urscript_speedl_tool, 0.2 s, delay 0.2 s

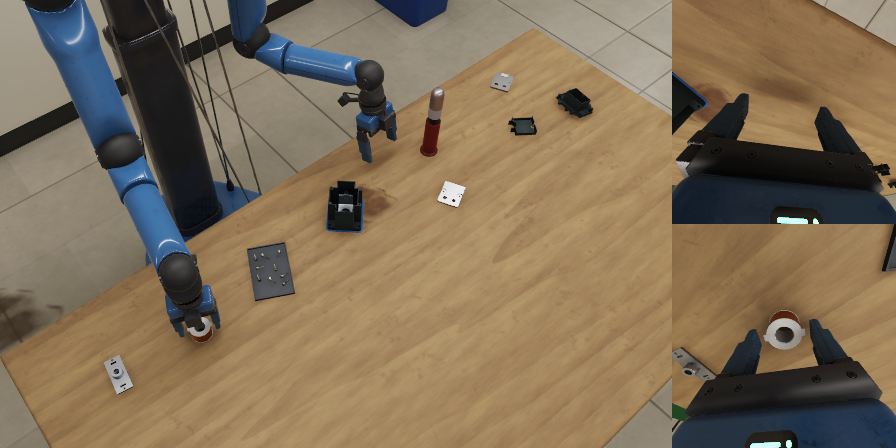R -313 1319 671, 0 100 0, 97 0 25, 69. L 108 1305 1190, 16 98 -14, 65 0 76, 94. Base. Camera 1359, -1 81 58, 100 1 0

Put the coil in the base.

speedl(in_tool([-0.001, 0.002, 0.001, 0.00, 0.00, 0.00]), a=5) # right
rq_move(133) # right
speedl(in_tool([0.000, 0.000, 0.000, 0.00, 0.00, 0.00]), a=5) # left
rq_move(0) # left
set_base([0.000, 0.000, 0.00])
